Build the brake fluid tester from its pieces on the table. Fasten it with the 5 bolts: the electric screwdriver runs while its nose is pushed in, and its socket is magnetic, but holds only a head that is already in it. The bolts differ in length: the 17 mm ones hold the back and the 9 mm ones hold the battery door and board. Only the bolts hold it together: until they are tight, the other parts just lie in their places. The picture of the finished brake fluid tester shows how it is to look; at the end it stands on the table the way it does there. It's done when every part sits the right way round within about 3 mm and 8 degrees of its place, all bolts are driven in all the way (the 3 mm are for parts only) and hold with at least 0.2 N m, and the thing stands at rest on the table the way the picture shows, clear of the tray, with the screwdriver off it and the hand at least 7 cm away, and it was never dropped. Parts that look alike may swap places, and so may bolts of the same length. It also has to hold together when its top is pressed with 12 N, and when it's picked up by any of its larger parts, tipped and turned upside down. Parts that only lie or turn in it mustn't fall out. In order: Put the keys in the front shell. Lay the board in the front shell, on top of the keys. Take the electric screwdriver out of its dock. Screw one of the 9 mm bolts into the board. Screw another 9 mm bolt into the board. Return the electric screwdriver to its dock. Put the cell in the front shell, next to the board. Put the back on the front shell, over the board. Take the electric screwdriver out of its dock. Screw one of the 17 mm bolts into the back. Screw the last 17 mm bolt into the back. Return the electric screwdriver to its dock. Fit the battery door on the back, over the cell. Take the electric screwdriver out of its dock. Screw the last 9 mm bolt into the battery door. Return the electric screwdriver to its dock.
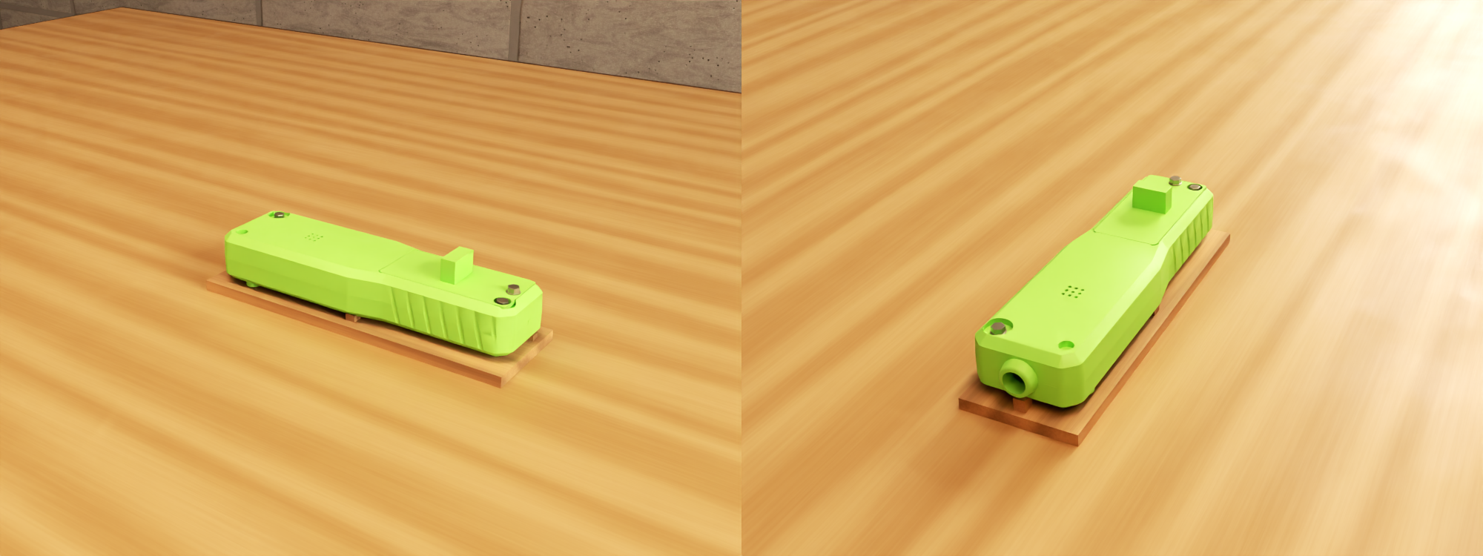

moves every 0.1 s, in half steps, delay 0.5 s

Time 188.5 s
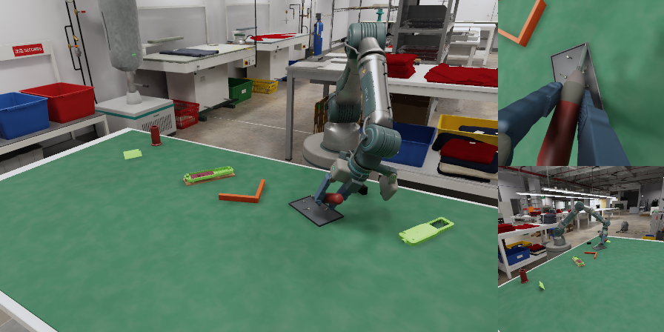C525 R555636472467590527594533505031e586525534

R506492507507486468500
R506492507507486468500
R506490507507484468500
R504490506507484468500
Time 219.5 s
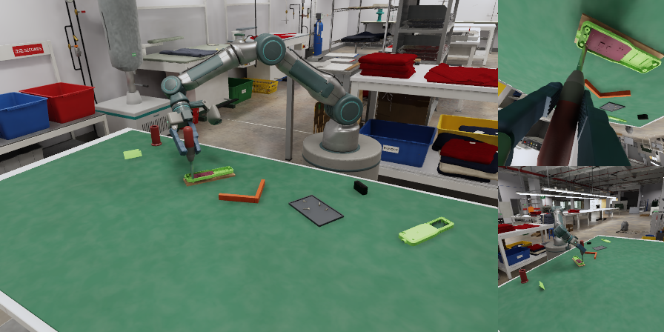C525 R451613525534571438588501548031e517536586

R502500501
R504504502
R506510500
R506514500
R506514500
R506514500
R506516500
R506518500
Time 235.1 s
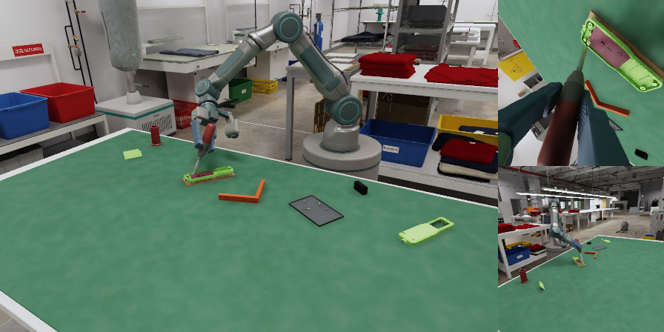C525 R462612531506562422578546542031e536517595

R553414466502526494500
R566438461503532493500
R572464457502536490500
R572480457502538490500
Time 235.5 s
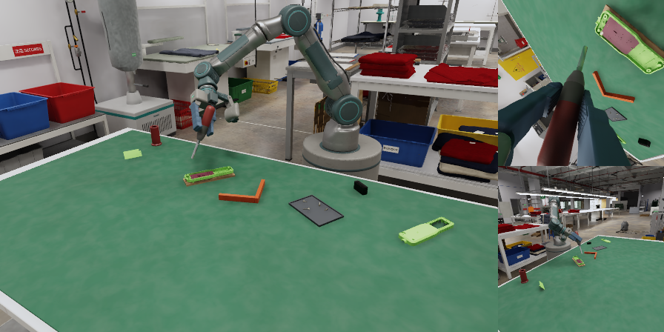C525 R462593531506562422578546542031e545511596

R572488459502538490500
R572488459502536490500
R570490458500536489500
R568492457500536489500
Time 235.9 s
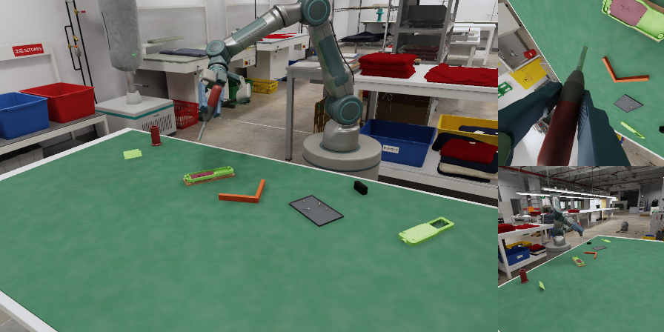C525 R473578524494564423587541526031e565502596

R566492461500538489500
R567490465500538489500
R561490469498536488500
R555490473498532490500
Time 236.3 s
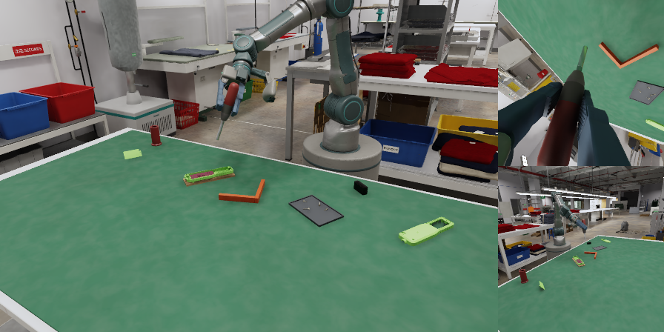C525 R487576515478566428594534502031e583498599

R549492475496530490500
R549492477495526491500
R547492476497526492500
R548494479497526492500
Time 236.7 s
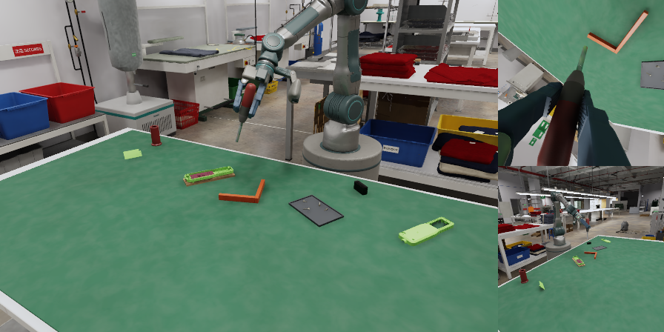C525 R500575507464568436593527476031e593497603

R550494480495528491500
R552496481495528491500
R556494480495532491500
R560494482493536491500
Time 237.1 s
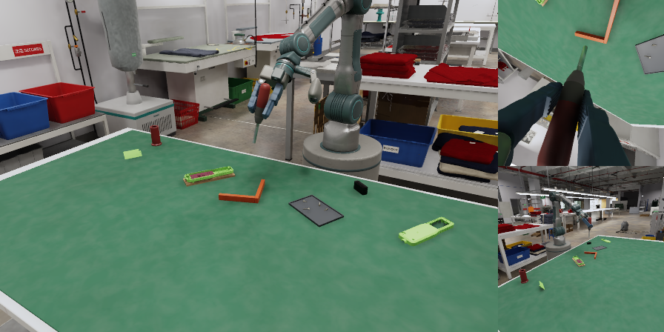C525 R510575502456569442588520457031e597497606

R562502483492538492500
R561512480490538492500
R559534479490536492500
R558556481492534492500
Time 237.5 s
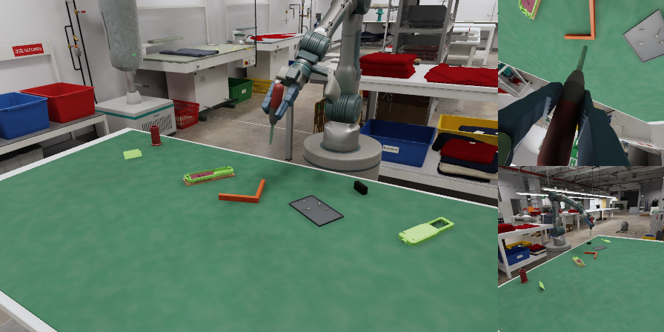C525 R520574497449570450579514440031e597497607

R547578485493526495500
R531588489494518498500
R517594496
R510594502
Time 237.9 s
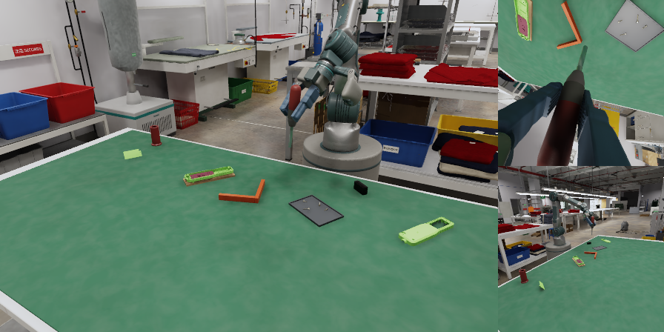C525 R532576493441571461560506420031e595497602

R505582504501500498500
R501566503
R499546502
R500528504
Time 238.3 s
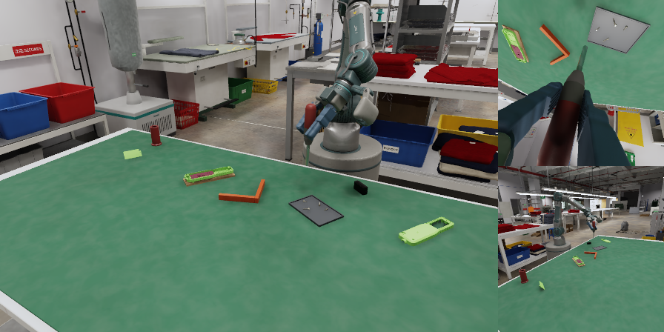C525 R540592489437571468546501411031e593498589

R500512504
hold
R501498503
hold
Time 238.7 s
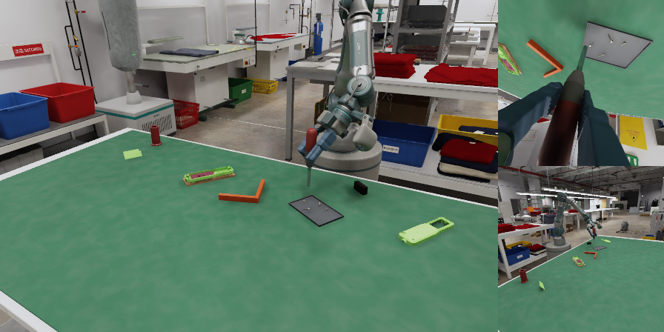C525 R541609489437571468546501411031e592500579

hold
hold
R499496502500502500500
hold
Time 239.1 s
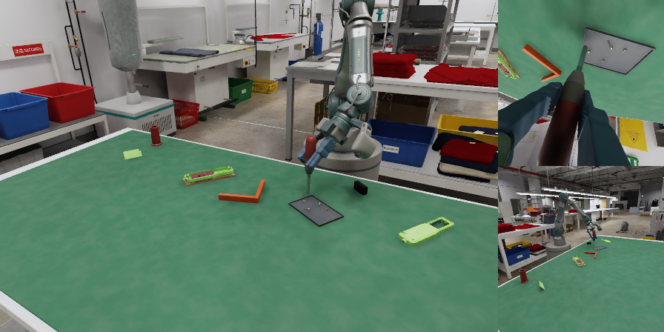C525 R541612489437571468546501411031e592500578

hold
R501496503
hold
hold
hold
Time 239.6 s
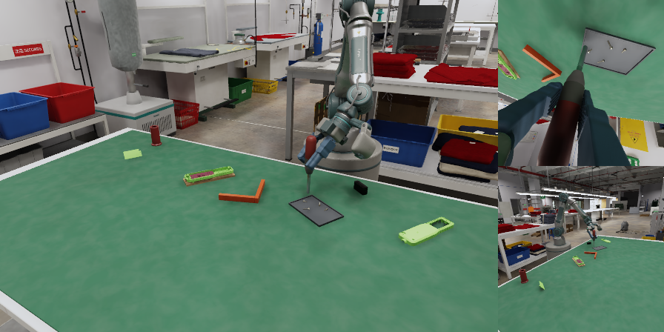C525 R541612489437571469545501411031e592500578

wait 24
R498500499
R495502496
R494504493
R494502493
R496502494
R496502494
R494502493
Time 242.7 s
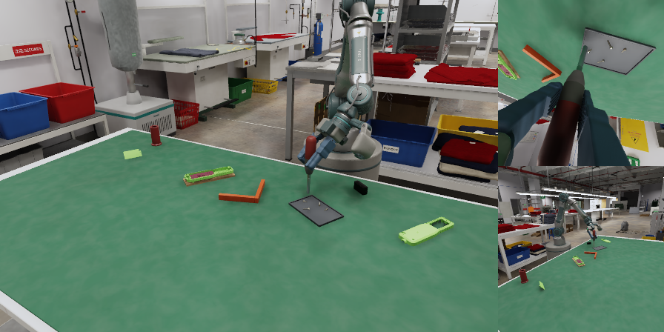C525 R540612489437571469545501411031e591501577

R494502493
R494502493
R493500495
R494500498
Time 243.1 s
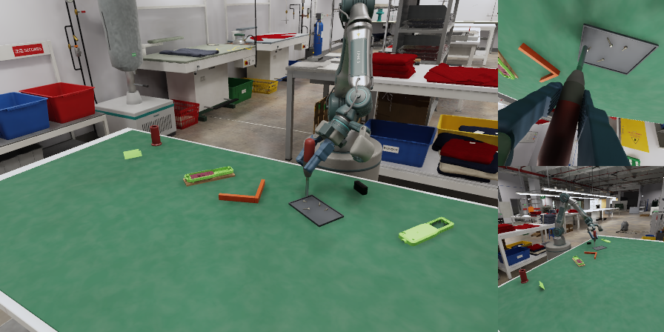C525 R539613487437571469545501411031e591501575

R496502498
R497504501
R497502501
R497500501
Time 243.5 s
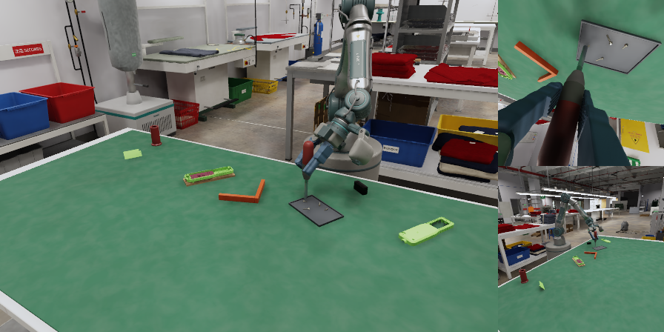C525 R538615485437571469545501411031e590502572

R497500501
R497500501
R501494503
hold
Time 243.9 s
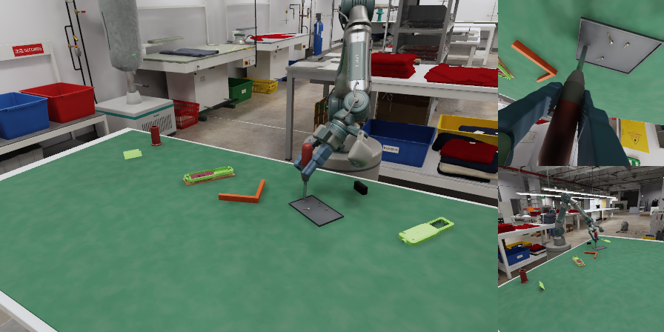C525 R537616485437571469545501411031e590503571

hold
hold
hold
hold
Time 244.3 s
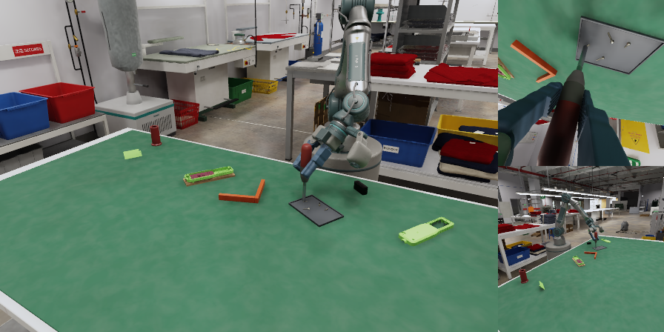C525 R537616484437571469545501411031e589503571

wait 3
R499500502
R499502502
R507504494500498500500
R517502481500494500500
R524500469500490500500
R529500462498488499500
R530500460498488499500
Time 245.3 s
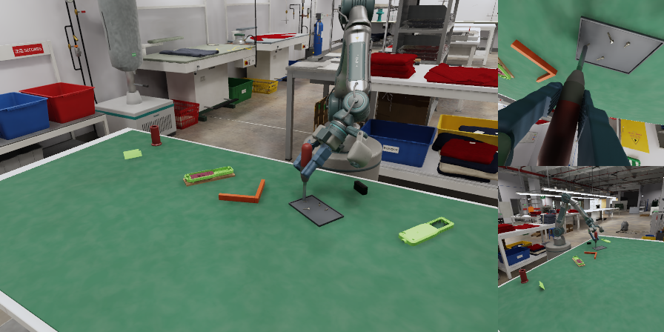C525 R537616484437571469545501411031e589503571

R530500460498488499500
R533500462498486499500
R537498464498486499500
R539500469499486497500
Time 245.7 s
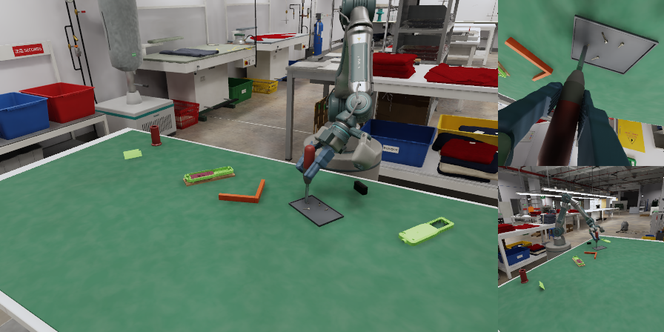C525 R540616480438571467549502413031e590504568

R540500471499488497500
R542498472498488499500
R544498473500488500500
R540498478500488500500
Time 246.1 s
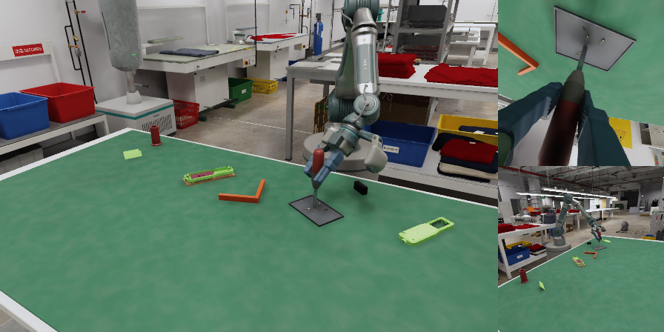C525 R546616472441571461556501417031e592505565

R536498482499490497500
R528498490499492497500
R519500497
R510500502
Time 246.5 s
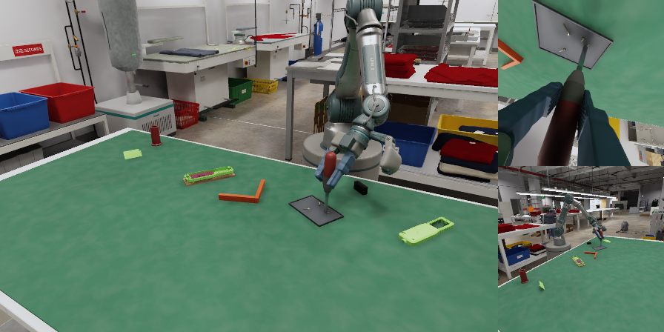C525 R554616466445571456563501422031e594505563

hold
hold
hold
hold
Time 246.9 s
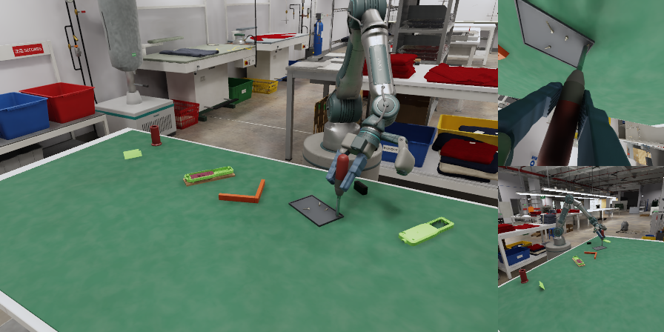C525 R561616462448571453568501427031e595506563

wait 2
R499494502
R498488499501502498500
R492486494506508496500
R487492490514514493500
R482500486520518489500
R479504483525520487500
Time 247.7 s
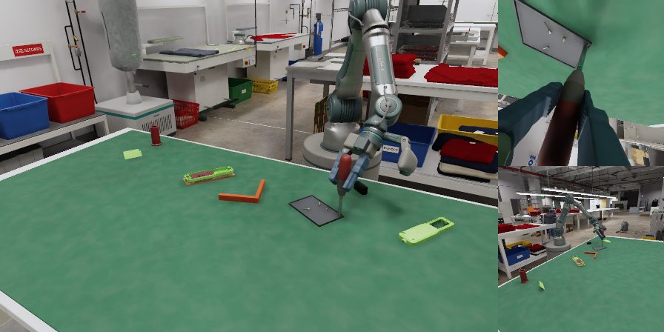C525 R562616462448571453568502427031e596506563

R478506484526522485500
R478506486524522484500
R476508490524524484500
R473508493522524483500
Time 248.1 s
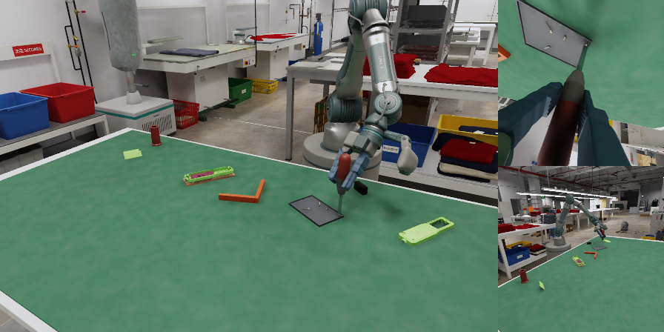C525 R560615460448576461563504422031e595508559

R473512493522524483500
R472512495520524483500
R474514495521524481500
R474512500519526480500
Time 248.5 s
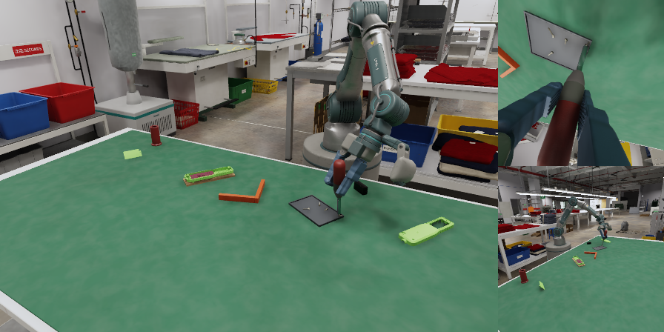C525 R556617457452586484551512415031e591514548

R472512504519526482500
R474512506517526481500
R473514508517526479500
R472516510516526478500
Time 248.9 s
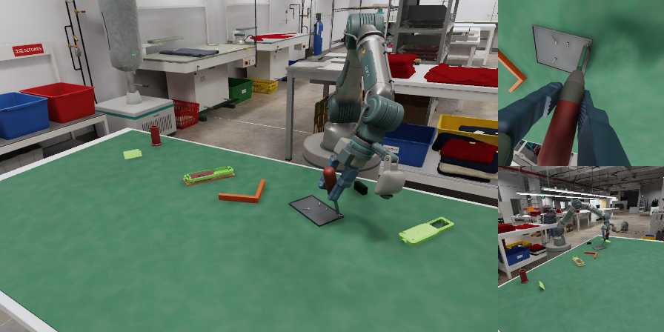C525 R550620455463593506538521410031e586523537

R475518513516528478500
R478516517515528480500
R480516517513528479500
R479516519514528478500
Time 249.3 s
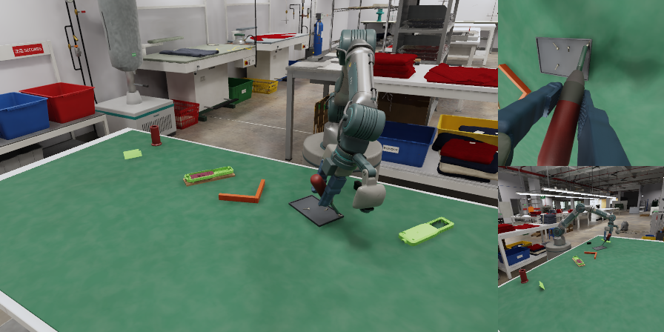C525 R545624455479595523524528407031e577534528

R480516522512528477500
R484516523511526479500
R487512521509522484500
R489510515507518488500
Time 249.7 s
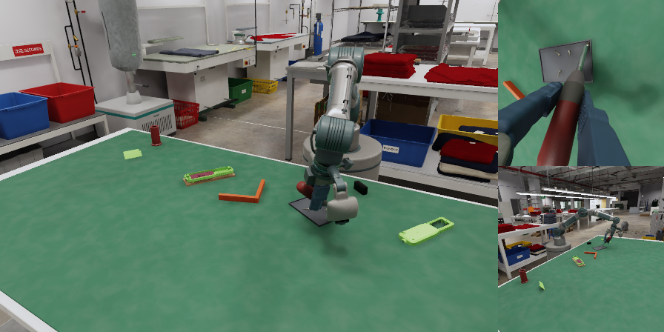C525 R540628457498593536511536407031e568546522

R493510512504512491500
R494510508502506494500
R498508506502504496500
hold
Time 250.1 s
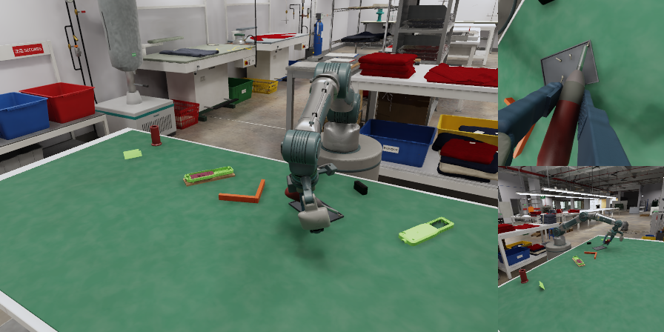C525 R537632461520589541499543409031e559555520

R501498503500500500500
hold
hold
hold
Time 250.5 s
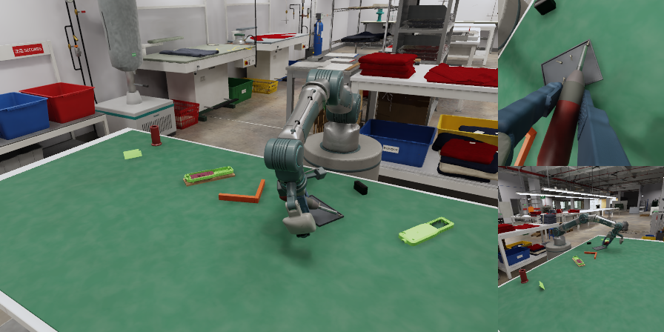C525 R535634463528586542495545411031e556558520

hold
hold
hold
R501498503
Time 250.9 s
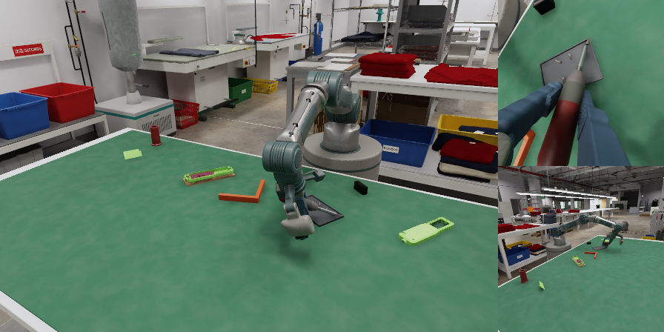C525 R535635463529586542494546411031e556558520

hold
R502500501
hold
R501500503
R500500504
hold
R500500504
R501496503
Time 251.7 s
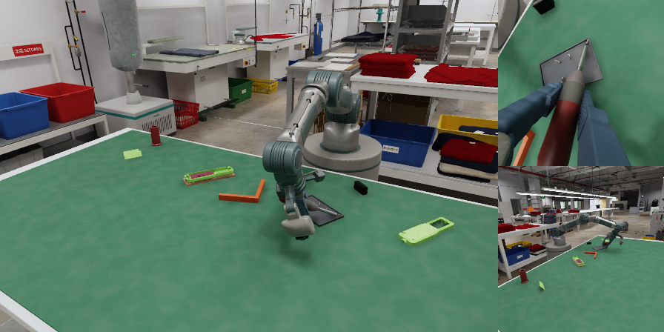C525 R535636463529586542494545411031e556559520

hold
hold
hold
hold
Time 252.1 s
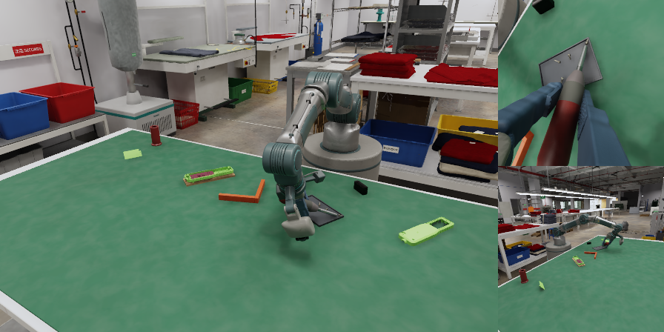C525 R535636463529586542495546411031e556559520

hold
hold
hold
hold
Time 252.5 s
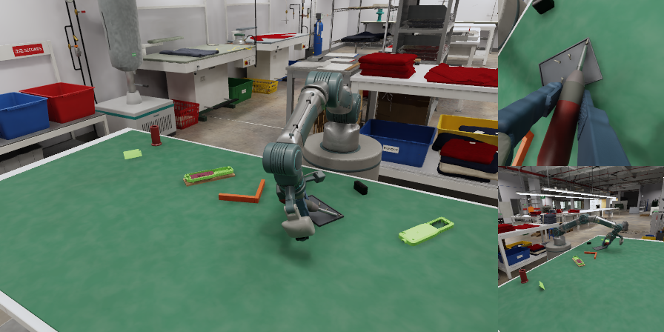C525 R535636463529586542495546411031e556559520

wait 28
R500496504499502502500
R502494510499506502500
R503492512500510500500
R505492513500512500500
R506494511498510499500
R508494508498506499500
R507496503
R506500500
R505500498498496499500
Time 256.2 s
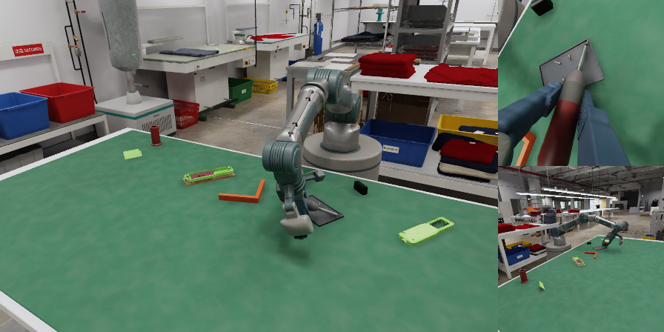C525 R536636464530586541490546412031e556555522

R507500490489484500500
R509498484481474499500
R510496482476472496500
R509496484474476495500
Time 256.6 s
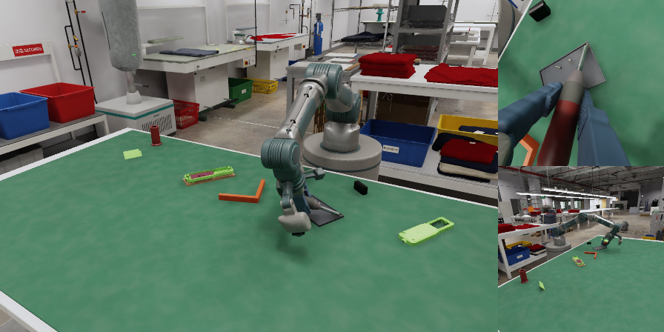C525 R537635465532586539487545412031e556553523

R509496489470480494500
R508496492468482493500
R507494494466484492500
R507494494466484492500
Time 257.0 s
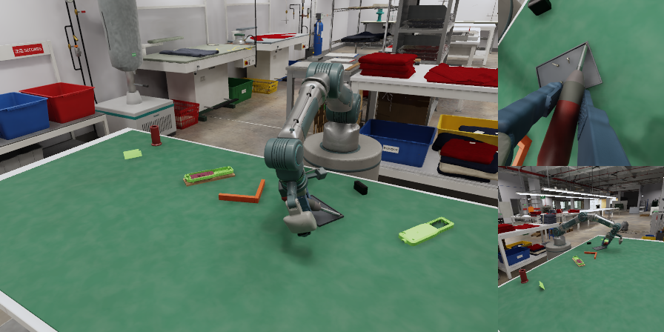C525 R537636463528589535498537407031e558550523

R507494494466484492500
R507494494466484492500
R508492497466484492500
R508492497466484492500
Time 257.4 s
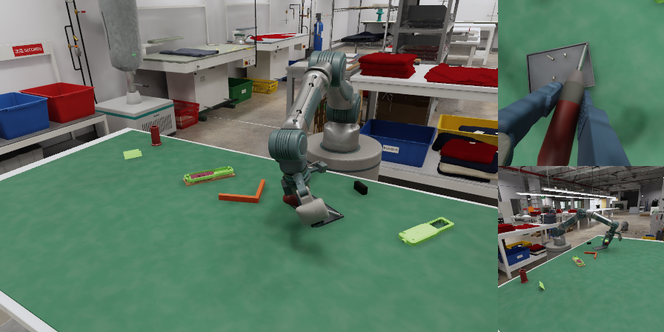C525 R538635460528594520514517402031e559541529

R508492497466484492500
R508492497469484491500
R508492497468484493500
R508492497466484492500
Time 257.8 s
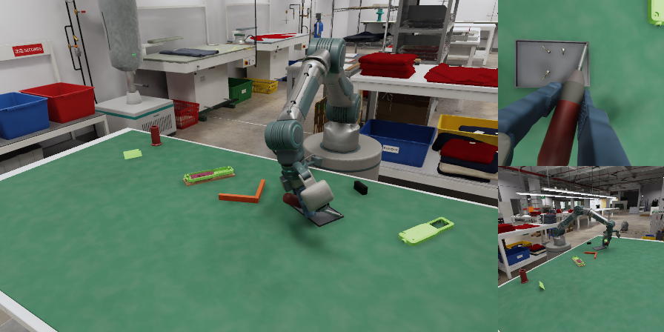C525 R539634459532595502526493404031e559533536

R510490498466482492500
R509490499466482492500
R509492499466484492500
R506490500473486493500
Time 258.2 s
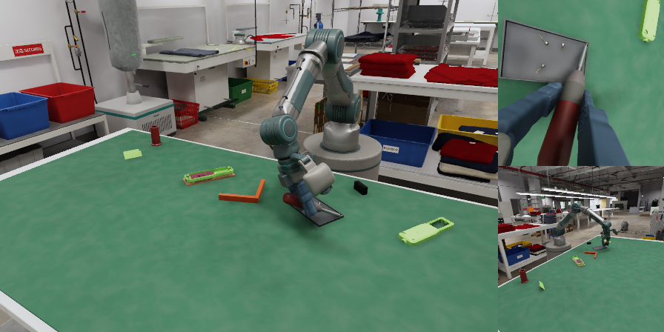C525 R540633458537591485536470411031e558528541

R506492500484492496500
R504492502
R497492501504502502500
R493492501509506504500
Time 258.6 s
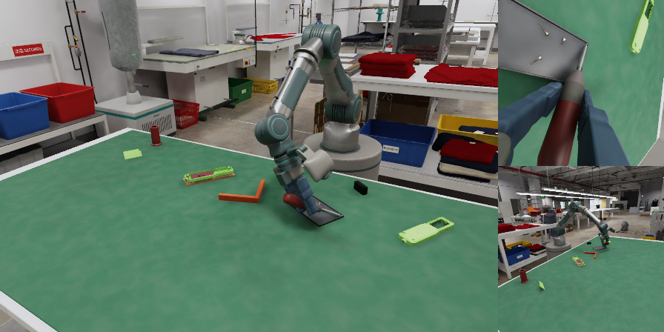C525 R541632457545584469544449426031e556526545

R492496503518510508500
R495496507525514513500
R496498505529518514500
R494498504531520513500
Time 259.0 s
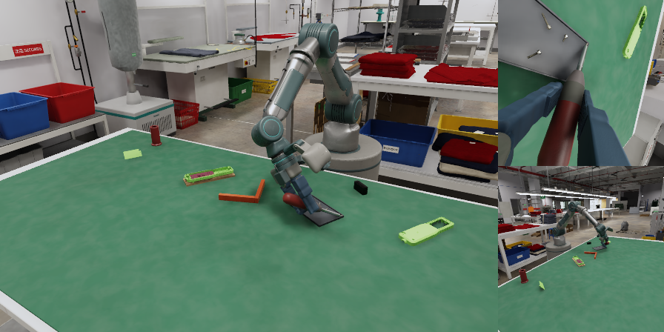C525 R541631457548579463546441434031e555526546

R491500505532518511500
R491500505533518510500
R493502506531518509500
R493500506529518508500
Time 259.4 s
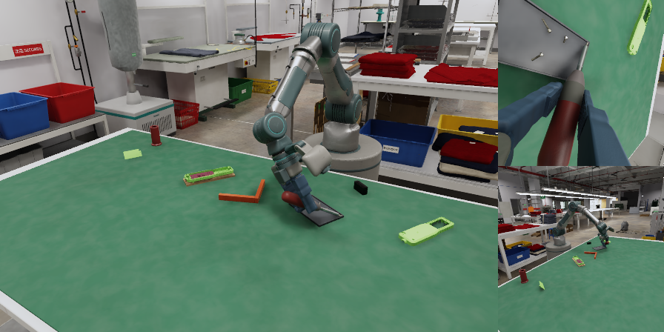C525 R540630458541587471544454423031e558525545

R495502507524514506500
R496500505518510503500
R497500503513508501500
R497496501508506501500
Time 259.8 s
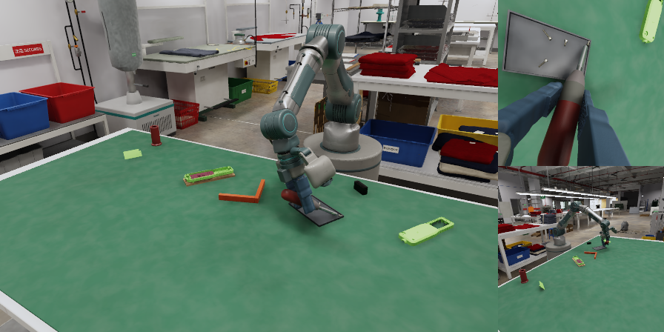C525 R538631458531594487535476409031e560528541

hold
hold
hold
hold
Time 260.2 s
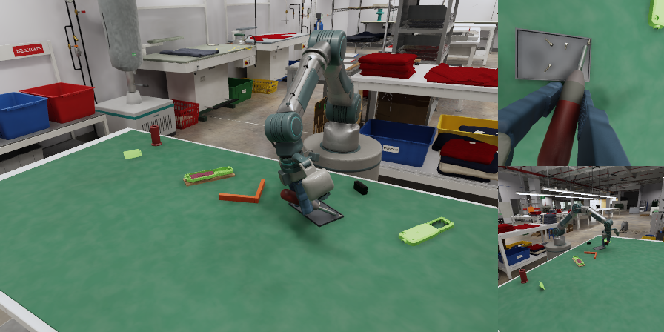C525 R537632459527596499527492404031e560532537

hold
hold
hold
hold
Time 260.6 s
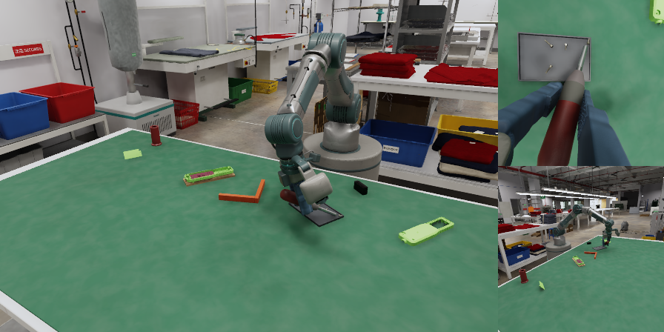C525 R537632459527596501525494403031e560532536

R501496503
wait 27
R501496503502500501500
R500498504506504500500
R500498504512508503500
R501500507518512503500
R501498507524514506500
R501500509528518505500
R501500509528520505500
R500502511529520504500
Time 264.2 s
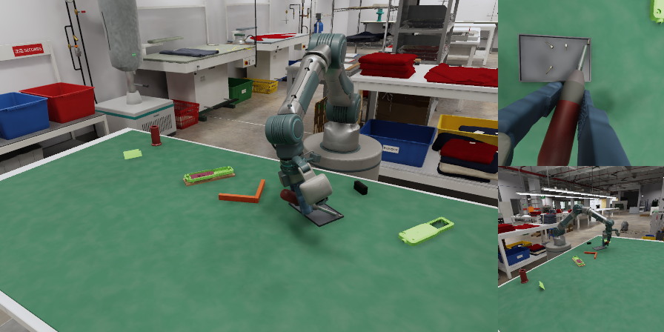C525 R536633459526596505522499402031e560534535

R500502511530518502500
R500504511530518500500
R501504509526516500500
R501502509522514500500
